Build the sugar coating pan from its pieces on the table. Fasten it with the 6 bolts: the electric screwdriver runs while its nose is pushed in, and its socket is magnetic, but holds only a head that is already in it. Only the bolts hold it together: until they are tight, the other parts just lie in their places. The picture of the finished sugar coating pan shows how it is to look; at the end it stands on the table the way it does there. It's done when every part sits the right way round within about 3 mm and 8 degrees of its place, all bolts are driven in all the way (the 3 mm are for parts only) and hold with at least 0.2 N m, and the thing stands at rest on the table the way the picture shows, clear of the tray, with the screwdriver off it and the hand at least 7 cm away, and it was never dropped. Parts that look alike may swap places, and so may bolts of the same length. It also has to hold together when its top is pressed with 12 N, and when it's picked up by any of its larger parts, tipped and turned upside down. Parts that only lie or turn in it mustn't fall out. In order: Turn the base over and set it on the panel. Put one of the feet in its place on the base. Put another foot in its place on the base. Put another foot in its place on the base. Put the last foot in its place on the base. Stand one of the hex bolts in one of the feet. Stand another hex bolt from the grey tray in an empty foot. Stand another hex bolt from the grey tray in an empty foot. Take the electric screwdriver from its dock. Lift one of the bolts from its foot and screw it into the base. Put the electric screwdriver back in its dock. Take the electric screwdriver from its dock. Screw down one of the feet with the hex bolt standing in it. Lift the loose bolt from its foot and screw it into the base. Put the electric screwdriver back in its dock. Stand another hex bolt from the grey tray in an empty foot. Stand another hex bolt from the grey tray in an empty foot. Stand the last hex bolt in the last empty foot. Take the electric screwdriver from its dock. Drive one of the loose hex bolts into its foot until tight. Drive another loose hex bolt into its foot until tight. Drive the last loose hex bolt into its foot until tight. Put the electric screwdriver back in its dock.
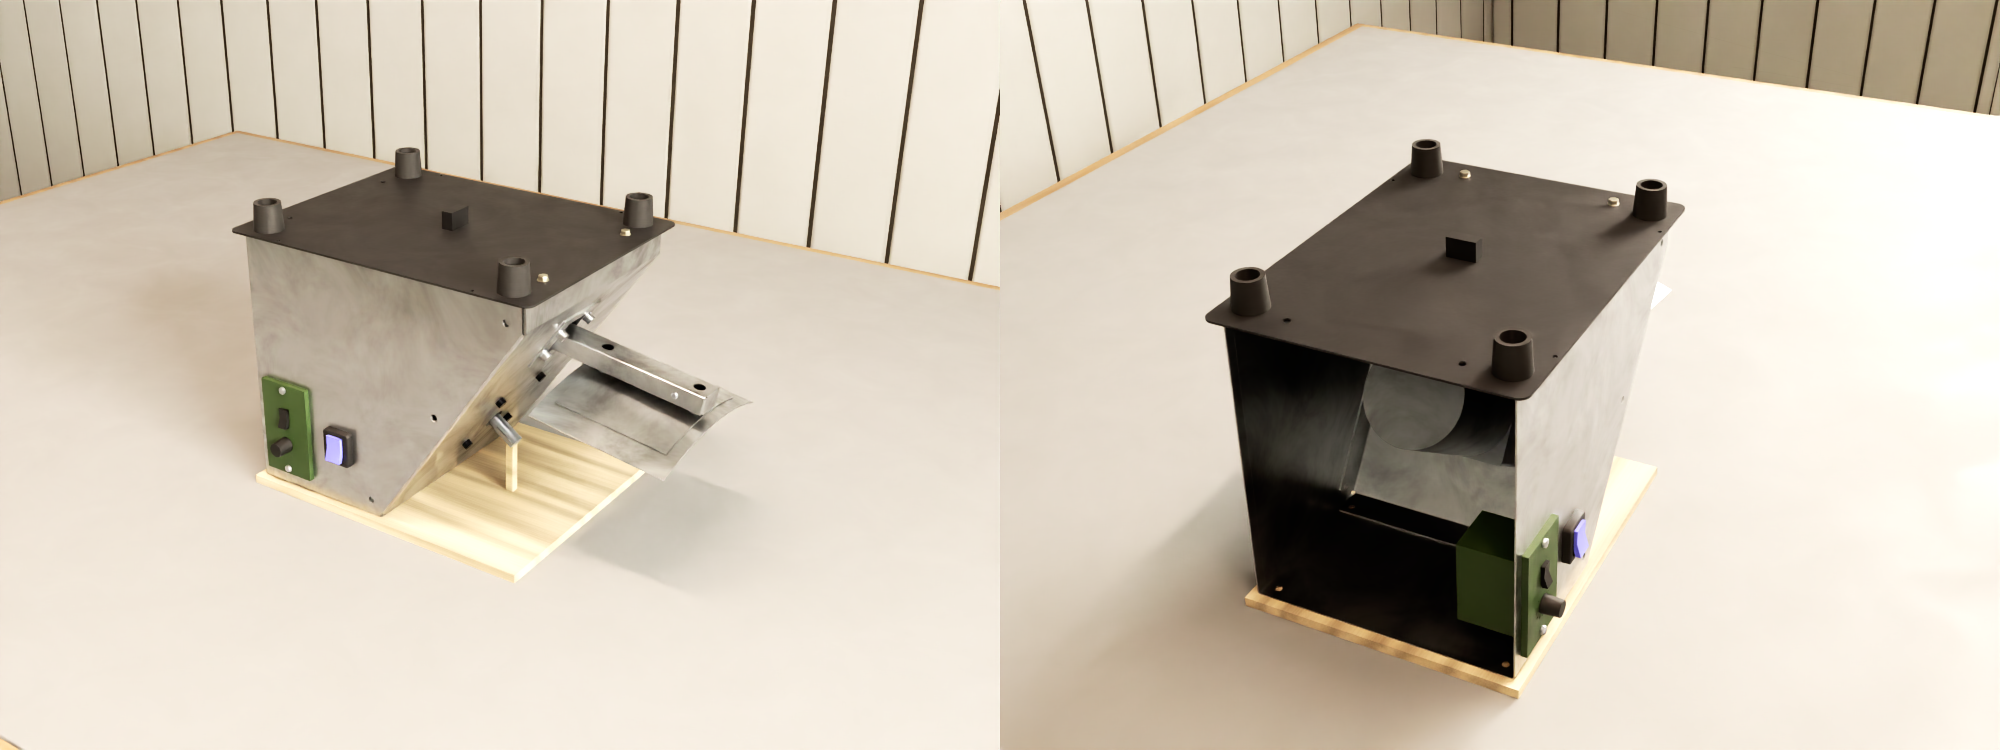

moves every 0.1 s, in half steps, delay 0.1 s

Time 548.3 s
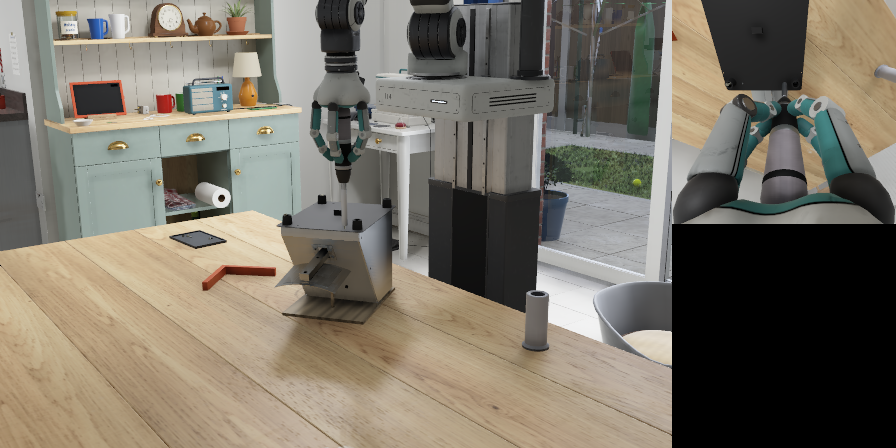C515 R502561618500600502527502404026t500481646i519494647m512518647r487518647l481494647e537436690

Rt499515491
Rt499515492
Rt499515492
Rt499515492
Rt498515491
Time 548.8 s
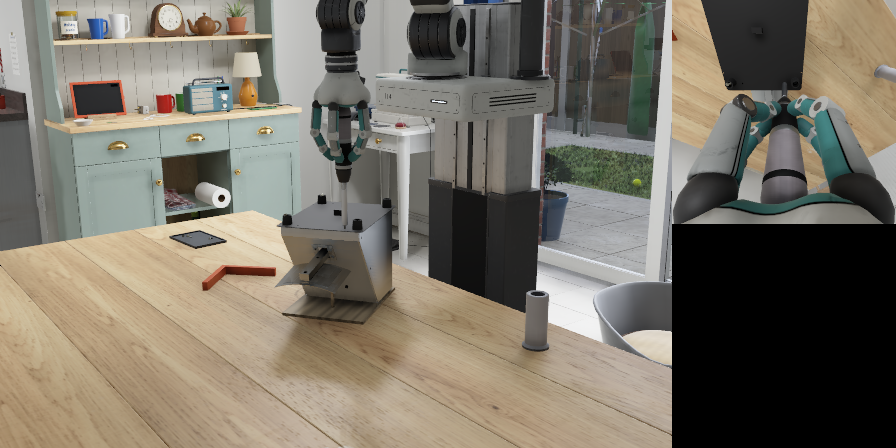C515 R502561618500600502527502404026t500481646i519494647m512518647r488518647l481494647e537436690

Rt498515491
Rt498515492
Rt498515492
R498498503t498515492
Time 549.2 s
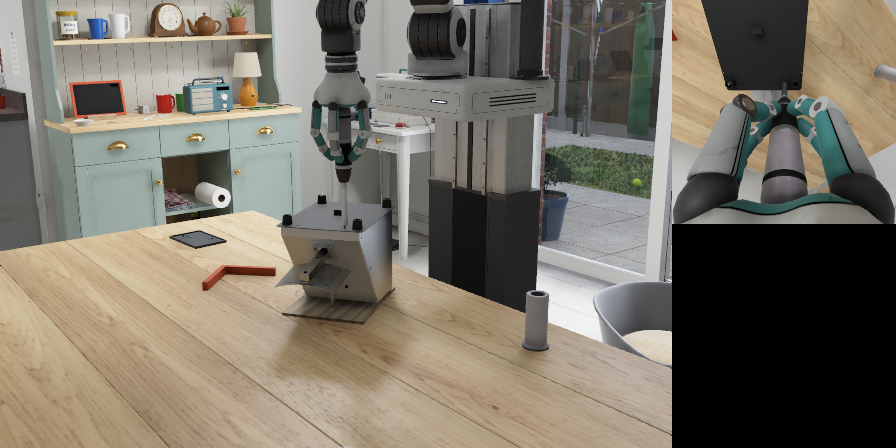C515 R502561618500600502527502404026t500481646i519494647m512518647r488518647l481494647e537436690

Rt498515491l528511480
R501498503t498515491
R501498503t498515491
R501500503t498515492
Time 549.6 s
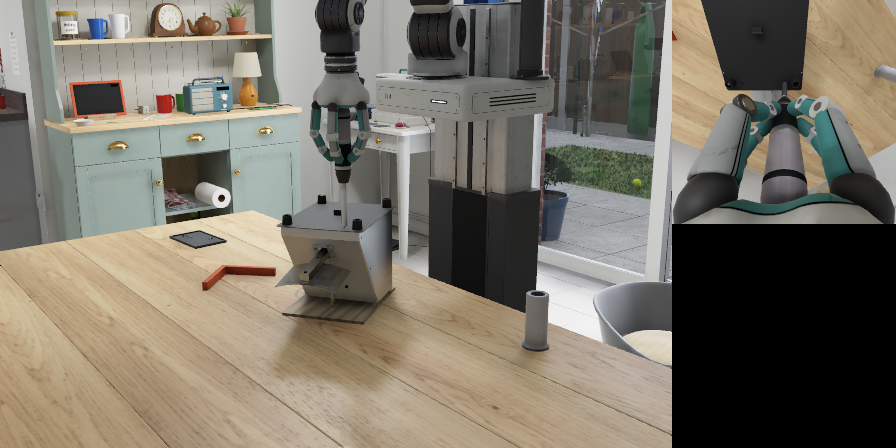C515 R502562618500600502527502404026t500481646i519494647m512518647r488518647l481494647e537436690

Rt498515492
R501502503t498515492
Rt498515492
Rt498515492
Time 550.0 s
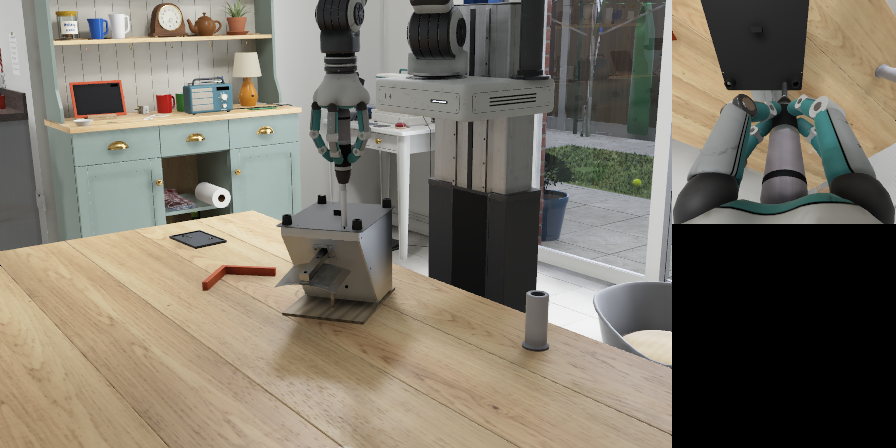C515 R502562618500600502527502404026t500481646i519494647m512518647r488518647l481494647e537436690

Rt498515492
Rt498515492
Rt498515492
Rt498515492
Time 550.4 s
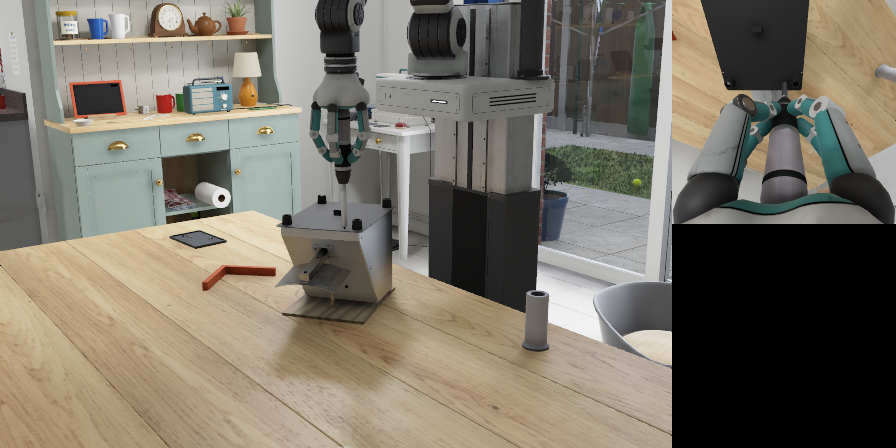C515 R502562618500600502527502404026t500481646i519494647m512518647r488518647l481494647e537436689

Rt498515492
Rt498515492
Rt498515492
R501502506t498515492
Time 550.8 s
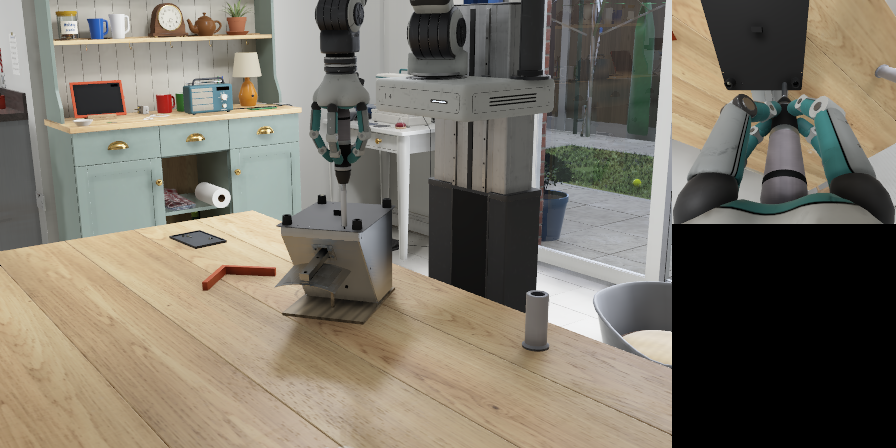C515 R502562618500600502527502404026t500481646i519494647m512518647r488518647l481494647e537436689

R501506506t498515492i475509484
R503510507t498515492
Rt498515492
R501506506t498515492l527512481
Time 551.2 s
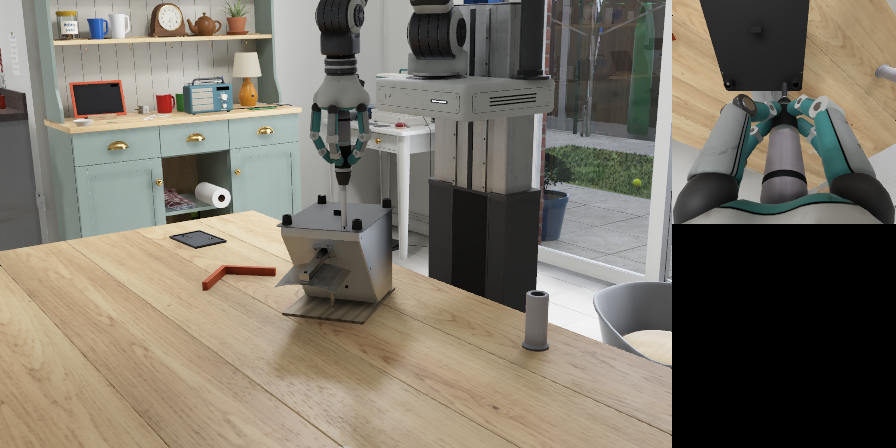C515 R502563618500600501527501404026t500481646i519494647m512518647r488518647l481494647e537436689

Rt498515492
R502506504t498515492
Rt498515492l528512481
Rt498515492m478477479
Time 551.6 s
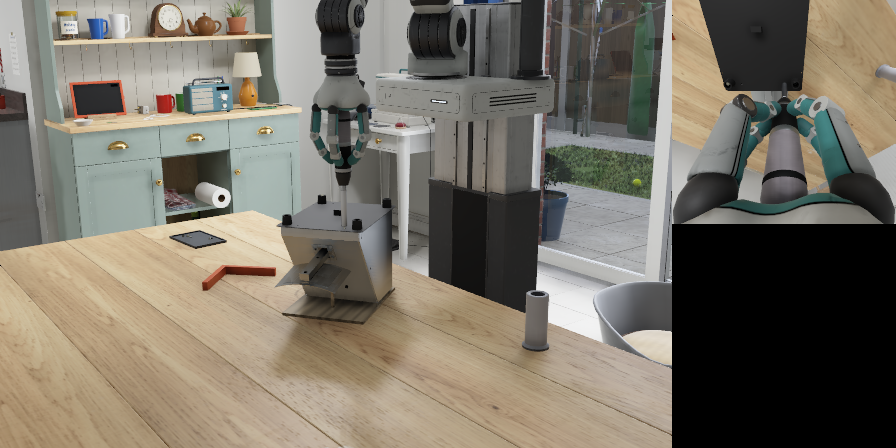C515 R502563618500600502527501404026t500481646i519494647m512518647r488518647l481494647e537436689

R503504507t498515492i475510484
Rt498515492
Rt498515492l527511481
R500504507t498515492
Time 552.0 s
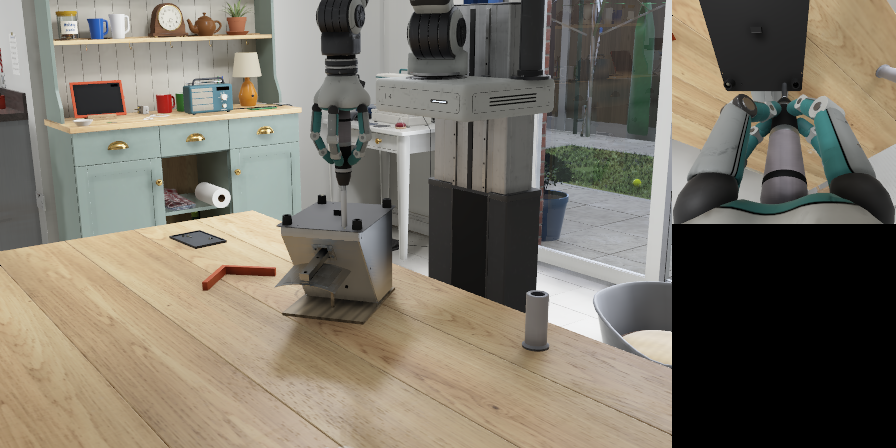C515 R502563618500600501527501404026t500481646i519494647m512518647r488518647l481494647e537436689

Rt498515492l528511481
Rt498515492
R501504506t498515492
Rt498515492
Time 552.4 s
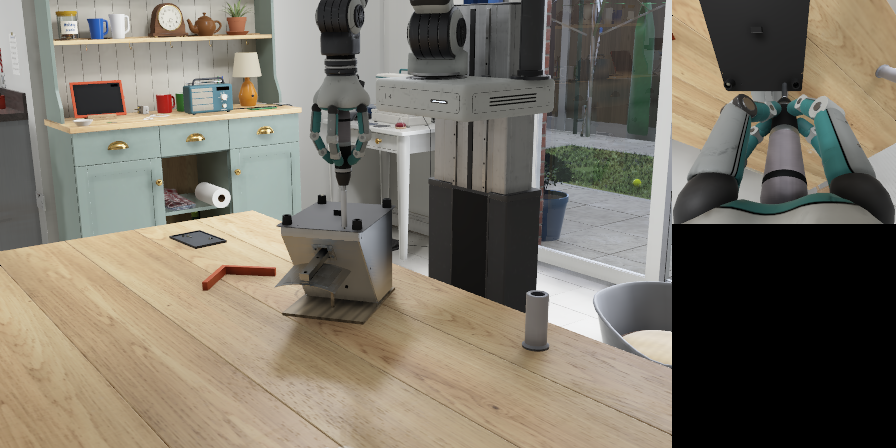C515 R502563618500600501527501404026t500481646i519494647m512518647r488518647l481494647e537436690

Rt498515492
R502502504t498515492
R501498503t498515492
R501494503t498515492
